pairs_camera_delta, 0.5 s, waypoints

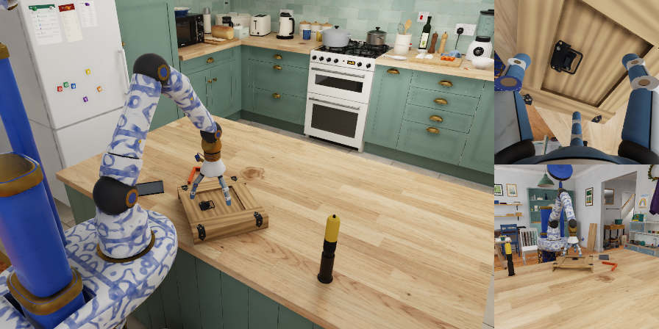R -123 107 1371, 0 87 49, 97 -12 21, 142, tips 0 -81 146, 70 40 147, -70 40 147. Base. Camera 868, 0 -87 -49

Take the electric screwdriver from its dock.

position x=+63 y=-24 z=-80 grip=-84 thumb thumb_x=+0 thumb_y=+36 thumb_z=+4 index index_x=-45 index_y=-26 index_z=+2 middle middle_x=+44 middle_y=-26 middle_z=+2 | base forward=+0 left=+0 turn_left=+0.0
